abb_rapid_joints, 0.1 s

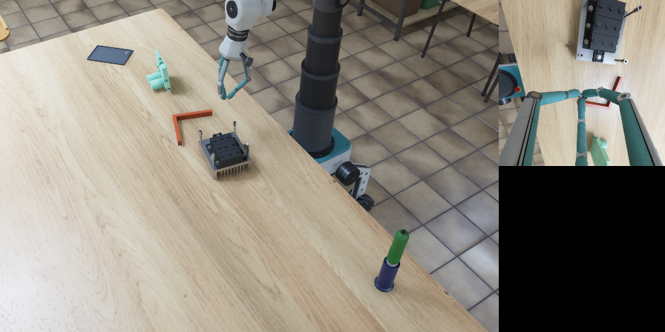R joints 58 13 -91 109 47 -96 127, 459 88 138, 18 -4 -98, 82 -54 18, 6, tips 0 -11 198, 7 3 198, -9 4 198. Torso joints 488. Base. Camera 1095 1188 1141, -38 -58 -72, -84 54 1
MoveAbsJ [57.9,13.4,-90.5,109.0,47.4,-95.9,127.4], vmax, fine, tool0;
g_MoveTo 6.0;
Set_thumb [0.0,-10.8,198.4];
Set_index [7.1,3.4,197.9];
Set_middle [-8.5,4.2,198.1];
Set_torso [488.2];
Set_base [0.0,0.0,0.0];

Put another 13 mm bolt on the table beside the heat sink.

MoveAbsJ [59.1,4.7,-94.8,103.7,46.8,-94.8,121.5], vmax, fine, tool0;
g_MoveTo 0.0;
Set_thumb [0.0,-6.7,197.0];
Set_index [5.3,0.6,196.8];
Set_middle [-7.2,1.6,197.2];
Set_base [0.0,-0.1,0.0];
